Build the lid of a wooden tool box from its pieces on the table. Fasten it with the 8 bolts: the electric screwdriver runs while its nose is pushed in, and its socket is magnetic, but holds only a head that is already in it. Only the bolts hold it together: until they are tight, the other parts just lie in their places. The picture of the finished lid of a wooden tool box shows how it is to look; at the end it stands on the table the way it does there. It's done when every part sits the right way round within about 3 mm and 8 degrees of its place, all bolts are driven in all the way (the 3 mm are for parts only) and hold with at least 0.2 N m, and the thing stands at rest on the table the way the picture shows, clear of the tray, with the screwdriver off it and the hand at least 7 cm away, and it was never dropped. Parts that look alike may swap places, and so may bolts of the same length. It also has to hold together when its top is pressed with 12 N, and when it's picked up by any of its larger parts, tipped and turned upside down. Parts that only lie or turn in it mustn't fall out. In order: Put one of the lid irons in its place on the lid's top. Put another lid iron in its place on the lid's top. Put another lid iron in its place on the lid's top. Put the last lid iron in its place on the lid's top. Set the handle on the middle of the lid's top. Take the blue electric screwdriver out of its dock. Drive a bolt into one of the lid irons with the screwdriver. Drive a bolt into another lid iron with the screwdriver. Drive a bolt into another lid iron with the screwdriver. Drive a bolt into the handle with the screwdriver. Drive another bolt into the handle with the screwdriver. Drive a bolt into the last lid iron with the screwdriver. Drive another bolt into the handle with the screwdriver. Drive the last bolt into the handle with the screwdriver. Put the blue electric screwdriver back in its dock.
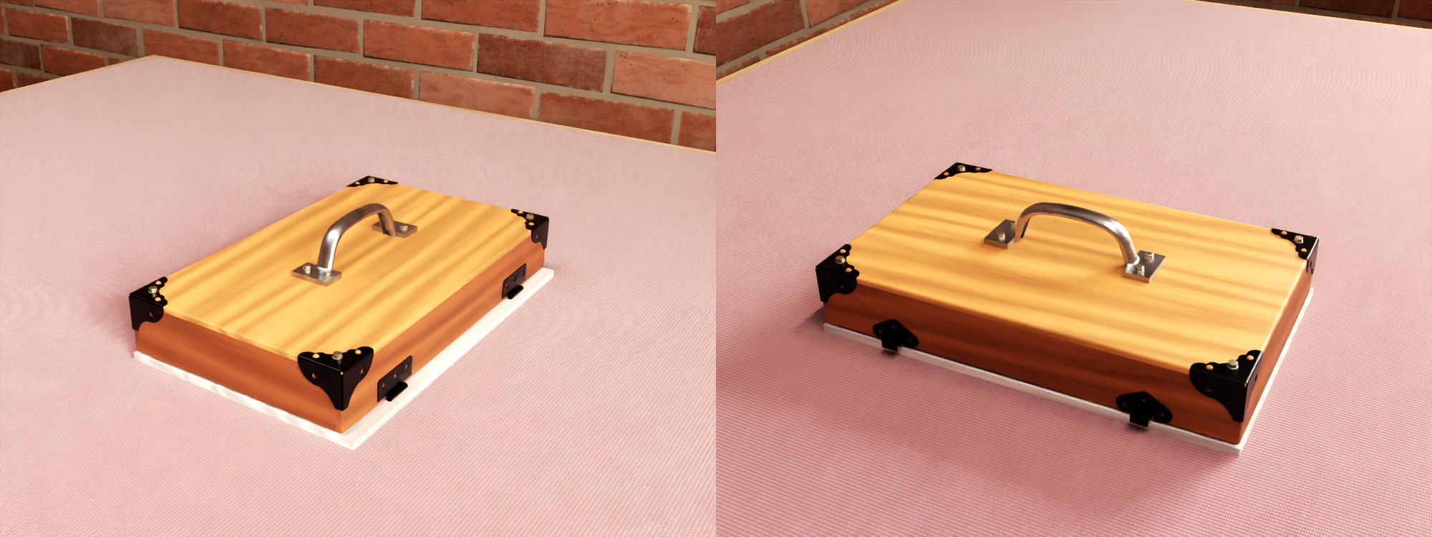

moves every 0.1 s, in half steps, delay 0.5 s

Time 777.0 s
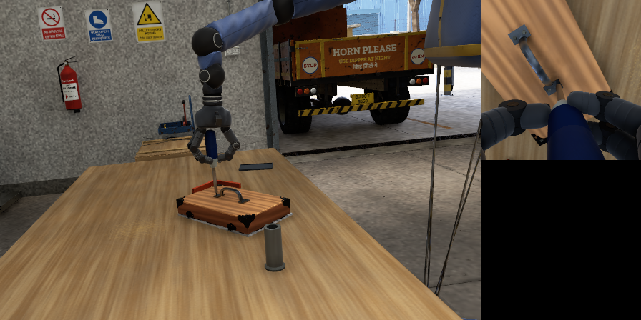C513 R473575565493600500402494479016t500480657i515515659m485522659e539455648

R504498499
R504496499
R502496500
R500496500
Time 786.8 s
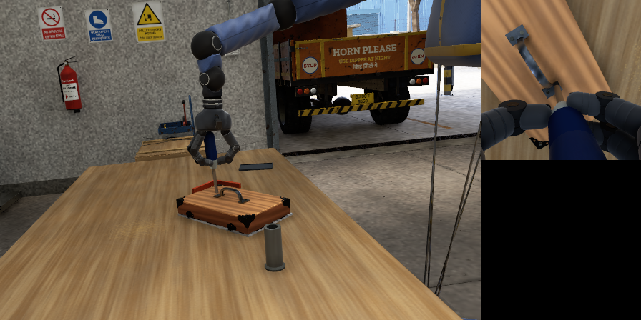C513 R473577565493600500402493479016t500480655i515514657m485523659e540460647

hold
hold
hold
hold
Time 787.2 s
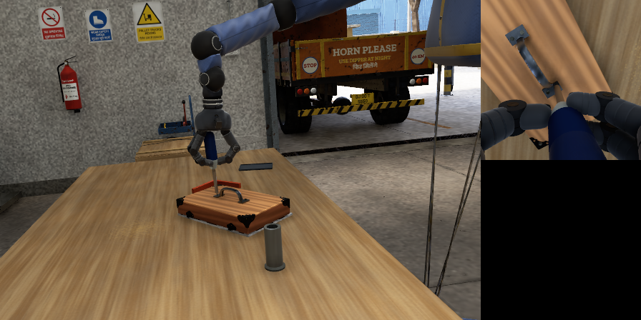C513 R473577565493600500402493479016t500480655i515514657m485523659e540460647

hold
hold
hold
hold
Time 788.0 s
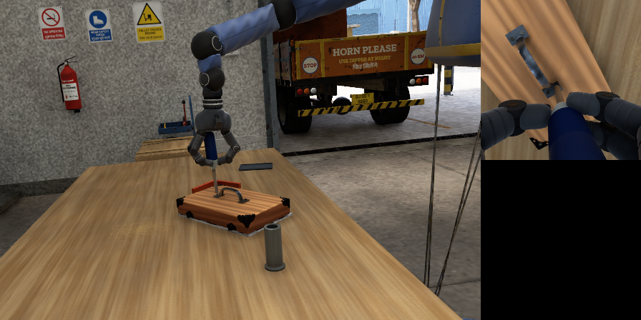C513 R473577565493600500402493479016t500480656i515514657m485523659e540460647

hold
hold
hold
Ri500494497
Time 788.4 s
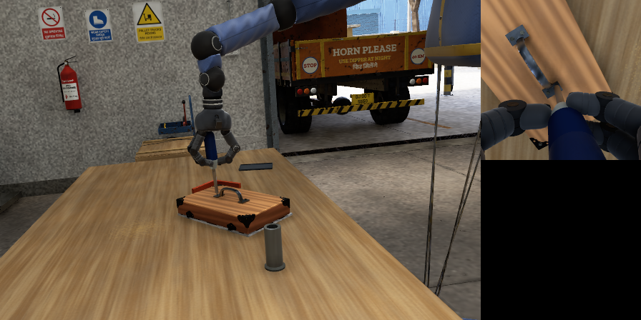C513 R473577565493600500402493479016t500480656i515514657m485523659e540460647

hold
hold
hold
hold
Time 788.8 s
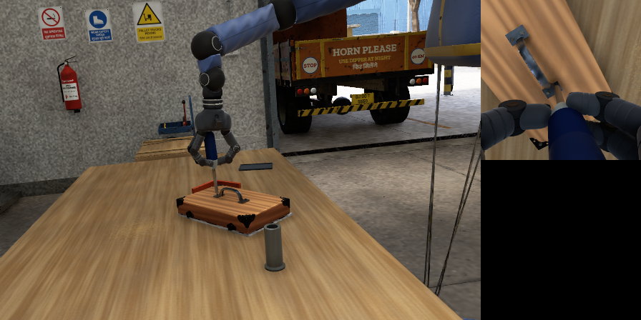C513 R473577565493600500402493479016t500480656i515514657m485523659e540460647

hold
hold
hold
hold
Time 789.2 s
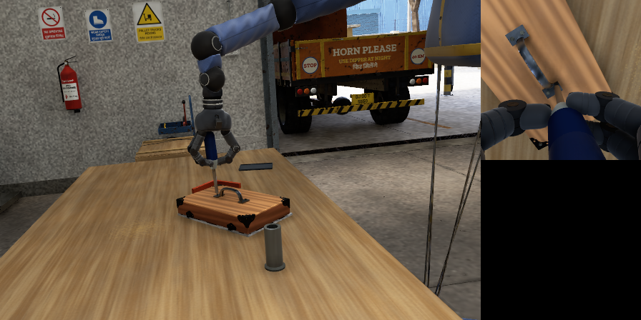C513 R473577565493600500402493479016t500480656i515514657m485523659e541460647

hold
hold
Ri500494498
hold
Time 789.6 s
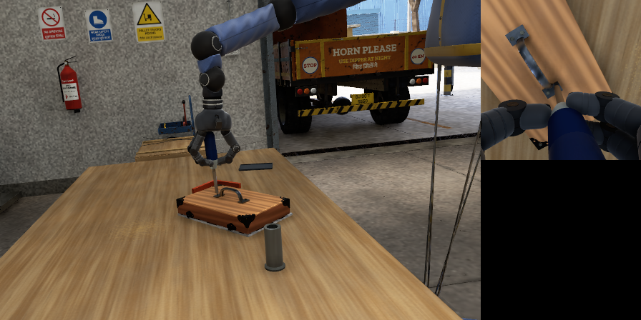C513 R473577565493600500402493479016t500480656i515514657m485523659e541460647

hold
Rt500512494
hold
hold
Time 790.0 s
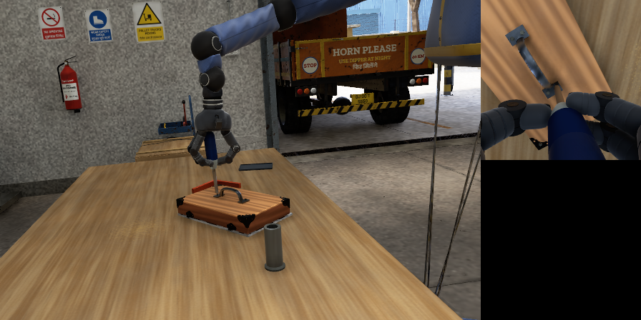C513 R473577565493600500402493479016t500480656i515514657m485523659e541460647

Ri500495498
hold
hold
hold
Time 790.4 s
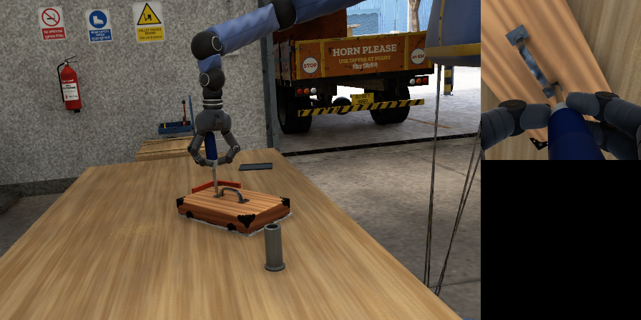C513 R473577565493600500402493479016t500480656i515514657m485523659e541460647

R504510499
hold
hold
Rm500484493
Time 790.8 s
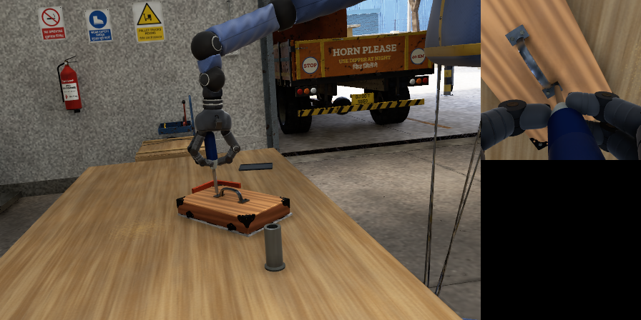C513 R473577565493600500402493479016t500480656i515514657m485523659e541460647

hold
hold
R504510501
hold
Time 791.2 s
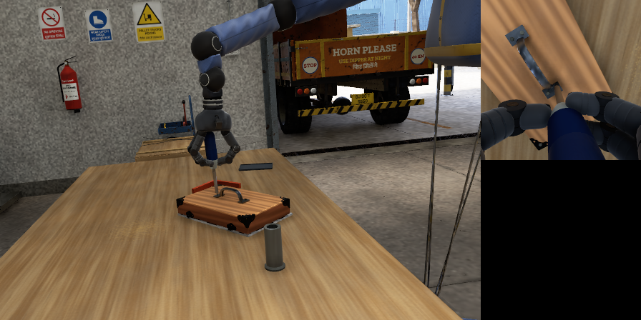C513 R473577565493600500402493479016t500480656i515514657m485523659e540461647

hold
hold
Ri500496499
hold
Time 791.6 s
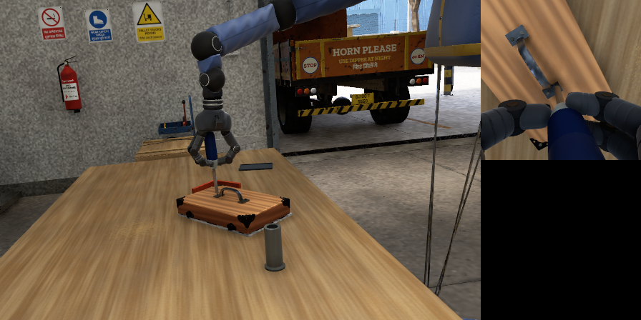C513 R473577565493600500402493479016t500480656i515514657m485523659e540461647

hold
hold
hold
hold
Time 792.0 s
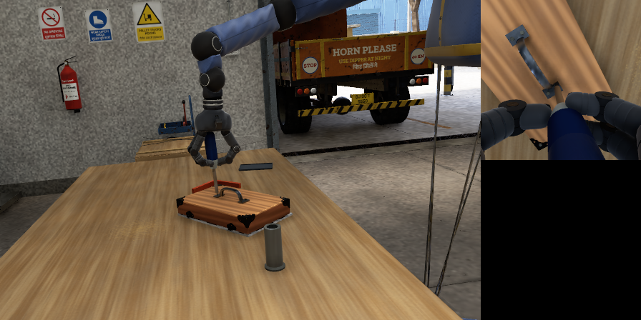C513 R473577565493600500402493479016t500480656i515514656m485523659e541461647

hold
hold
Ri500496500
hold
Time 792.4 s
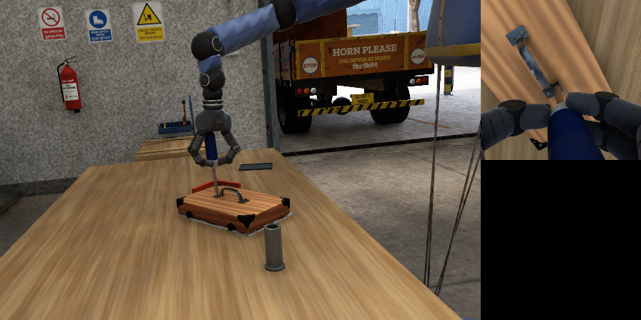C513 R473577565493600500402493479015t500480656i515514656m485523659e541461647

hold
hold
hold
hold
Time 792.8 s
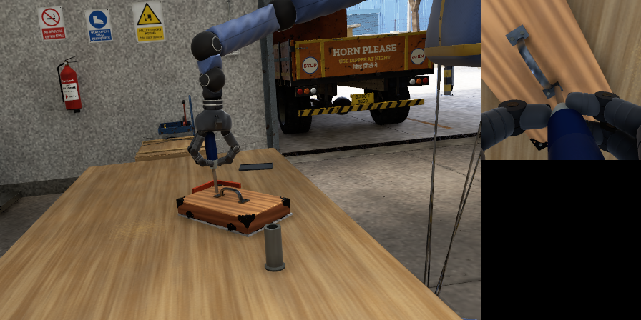C513 R473577565493600500402493479015t500480656i515514656m485523659e541461647

hold
hold
Rm500483492
hold
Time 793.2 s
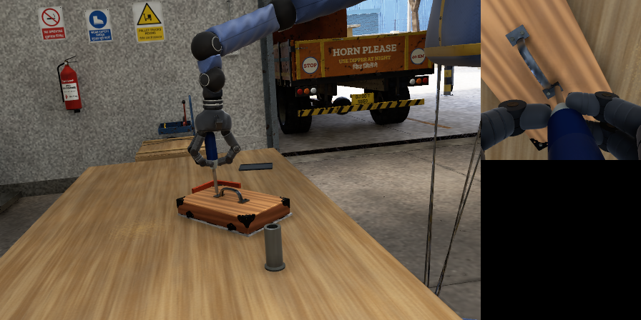C513 R473577565493600500402493479016t500480656i515514657m485523660e541461647

hold
hold
hold
hold
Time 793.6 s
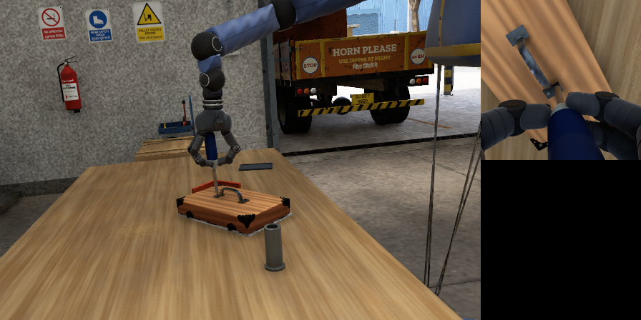C513 R473577565493600500402493479016t500480656i515514657m485523660e541461647

hold
Ri500497500
hold
hold
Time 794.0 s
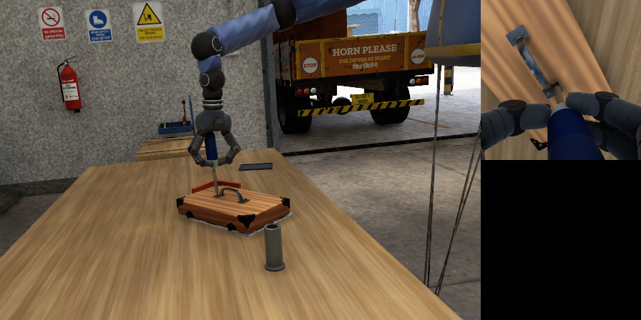C513 R473577565493600500402493479015t500480656i515514657m485523660e541461647

hold
hold
hold
hold
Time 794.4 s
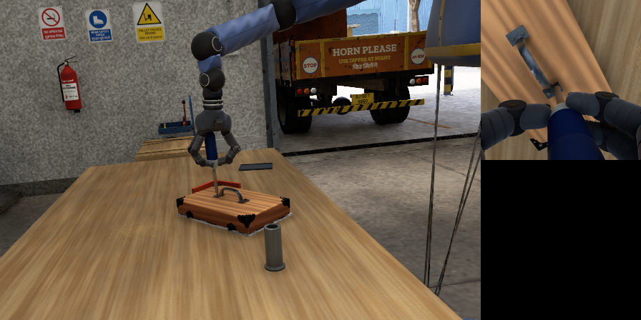C513 R473577565493600500402493479015t500480656i515514657m485523660e541461647

hold
hold
hold
hold
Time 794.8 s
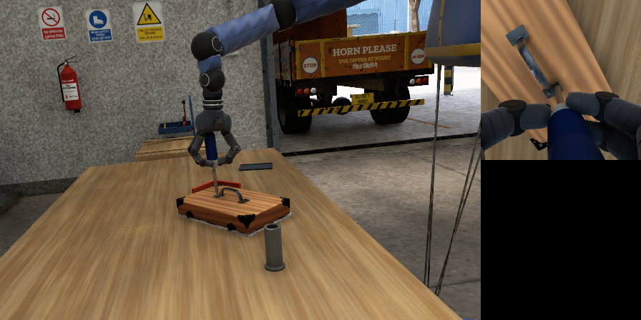C513 R473577565493600500402493479015t500480656i515514657m485523660e541461647

hold
hold
hold
hold
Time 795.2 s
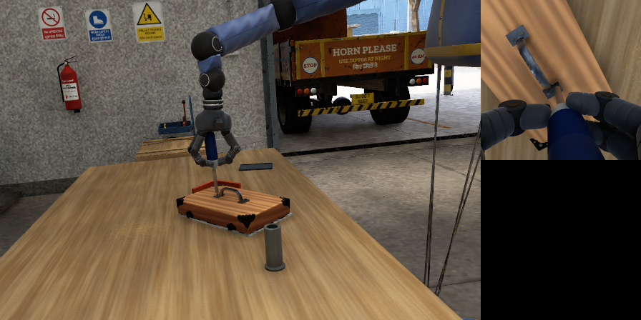C513 R473577565493600500402493479015t500480656i515514657m485523660e541461647

Ri500497500m500483491
hold
hold
hold
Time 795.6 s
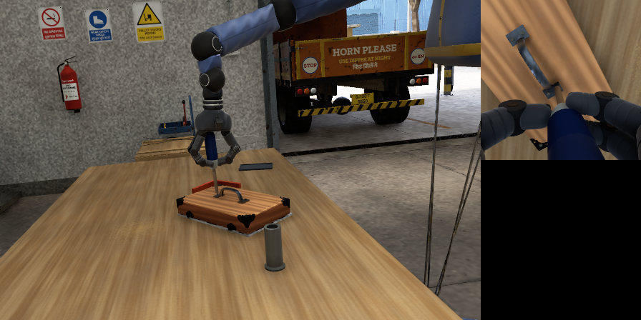C513 R473577565493600500402493479015t500480656i515514657m485523660e541461647

hold
hold
hold
hold
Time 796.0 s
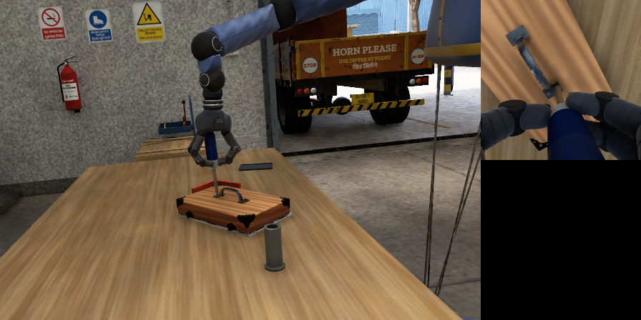C513 R473577565493600500402494479015t500480656i515514657m485523660e541461647

hold
hold
hold
hold
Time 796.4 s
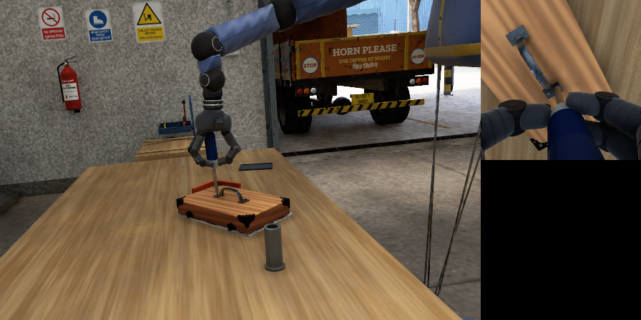C513 R473577565493600500402493479015t500480656i515514657m485523660e541461647

hold
hold
hold
hold
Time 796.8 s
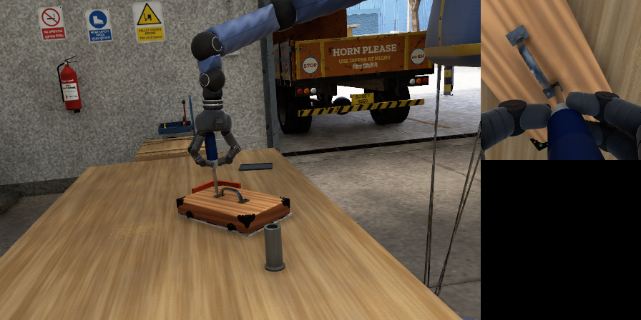C513 R473577565493600500402494479015t500480656i515514657m485523660e541461647

hold
hold
hold
Ri500497501
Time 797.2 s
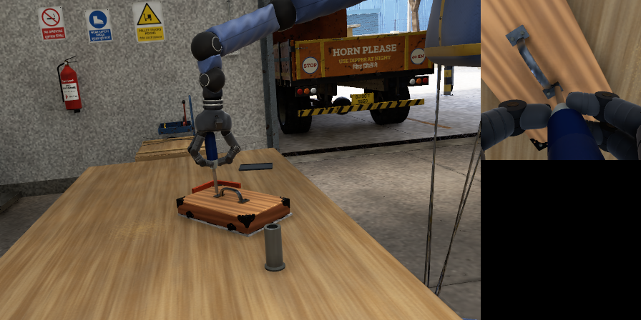C513 R473577565493600500402494479015t500480656i515514657m485523660e541461647

hold
hold
Ri500497499
hold
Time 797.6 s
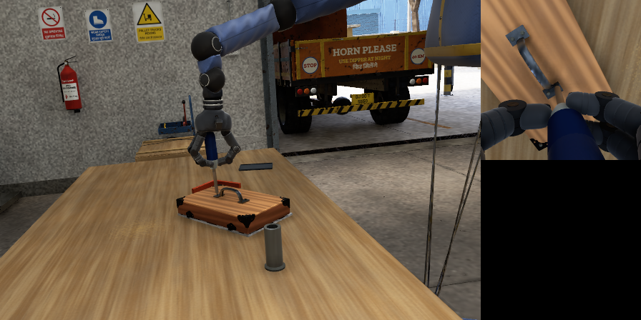C513 R473577565493600500402494479015t500480656i515514657m485523660e541461647

hold
hold
hold
hold
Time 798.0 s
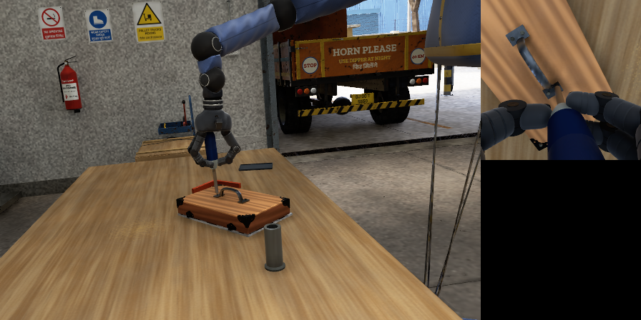C513 R473577565493600500402494479015t500480656i515514659m485523660e541461647

hold
hold
hold
hold
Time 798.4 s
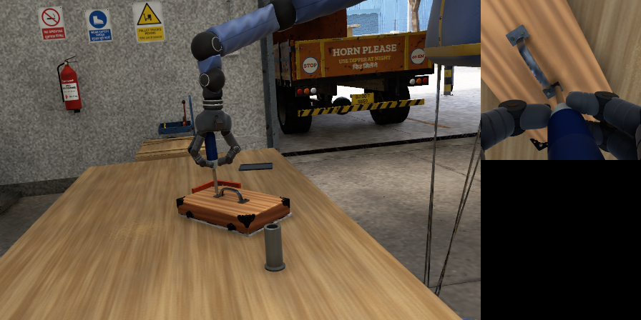C513 R473577565493600500402494479015t500480656i515514658m485523660e541461647

hold
hold
Ri500496498
hold
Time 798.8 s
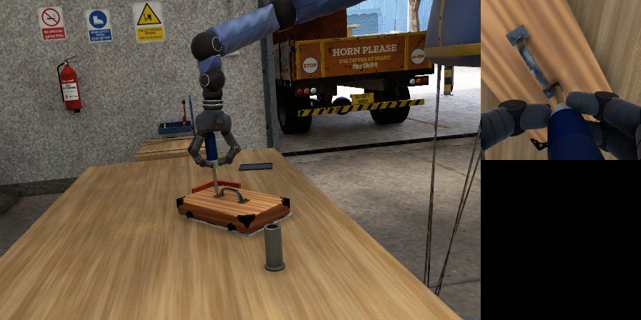C513 R473577565493600500402494479015t500480656i515514658m485523660e541461647

hold
hold
hold
hold
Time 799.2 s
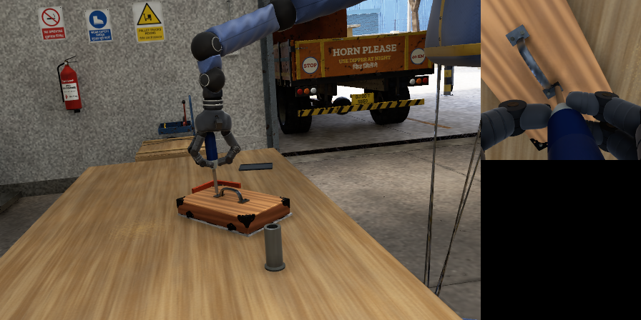C513 R473577565493600500402494479015t500480656i515514658m485523660e541461647

hold
Rt500511495
hold
hold
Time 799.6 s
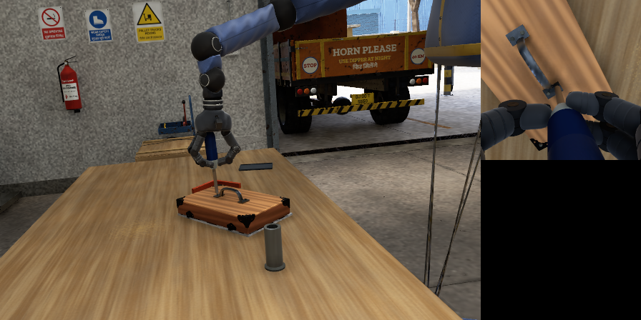C513 R473577565493600500402494479015t500480656i515514658m485523660e541461647

hold
hold
hold
hold
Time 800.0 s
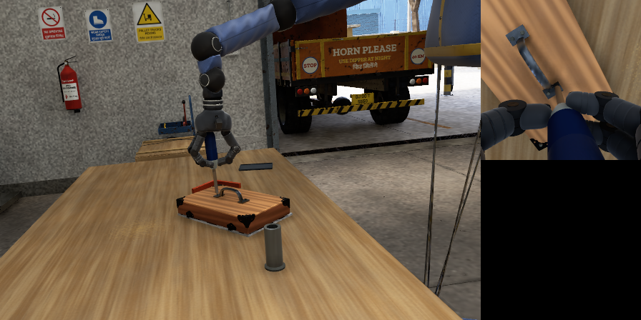C513 R473577565493600500402494479015t500480656i515514658m485523660e541461647

hold
hold
hold
hold
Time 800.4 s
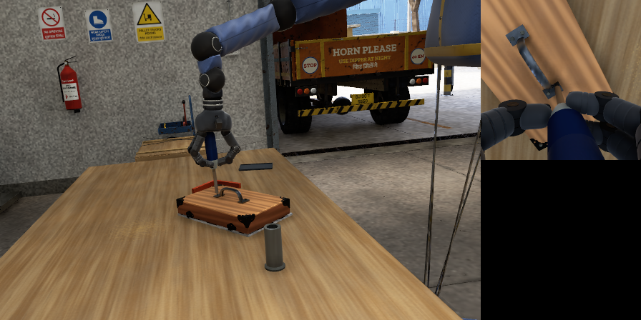C513 R473577565493600500402494479015t500480656i515514658m485523660e541461647

hold
hold
hold
hold
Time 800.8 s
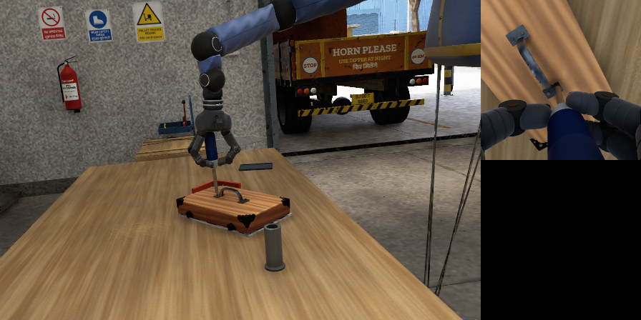C513 R473577565493600500402494479015t500480656i515514658m485523660e541461647

hold
Rt500513494i500493497m500481490
Rt500513495
hold
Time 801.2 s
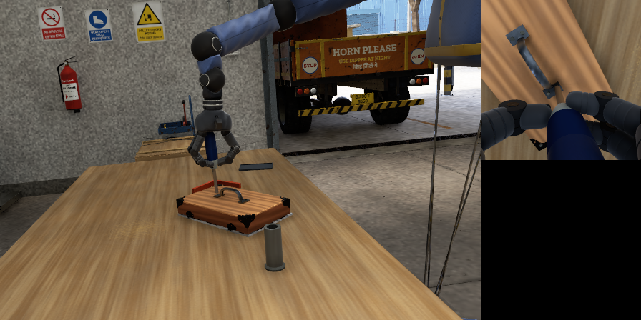C513 R473577565493600500402494479015t500480656i515514658m485523660e541461647

hold
hold
hold
hold
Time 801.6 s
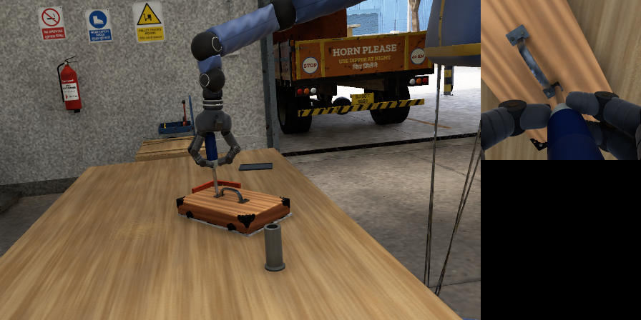C513 R473577565493600500402494479015t500480656i515514658m485523660e541461647

hold
hold
hold
hold
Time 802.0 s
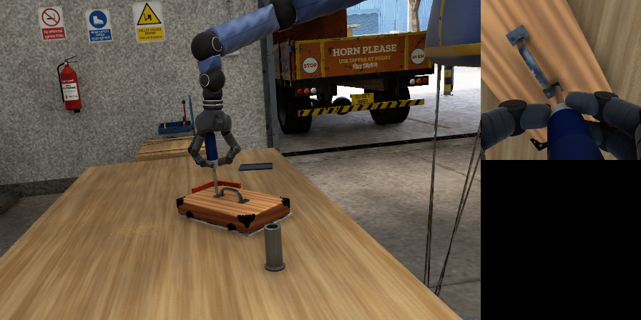C513 R473577565493600500402494479015t500480656i515514658m485522660e541461647

hold
hold
hold
hold
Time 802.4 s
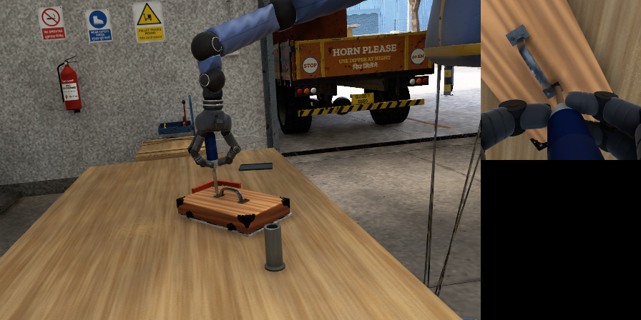C513 R473577565493600500402494479015t500480656i515513658m485522660e541461647

hold
hold
hold
hold
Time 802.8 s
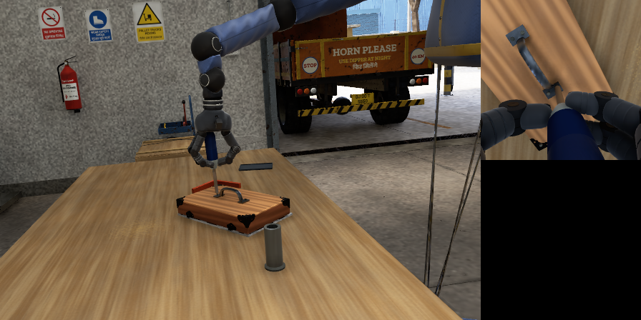C513 R473577565493600500402494479015t500480656i515513658m485522660e541461647

hold
hold
hold
hold
